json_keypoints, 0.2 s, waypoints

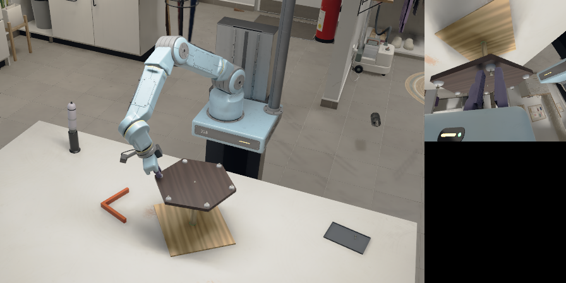R 619 -51 221, -24 32 -91, -86 -50 5, 18. Base. Camera 1850 564 1266, -79 -27 -56, -36 93 6
{"arm": {"points": [647.9, -89.5, 331.0, 635.4, -41.0, 220.3, 602.4, -60.2, 222.2]}, "base": [0.0, 0.0, 0.000]}

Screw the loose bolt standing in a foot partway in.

{"arm": {"points": [626.3, -63.2, 340.6, 631.8, -38.3, 221.8, 598.8, -57.5, 222.3]}}
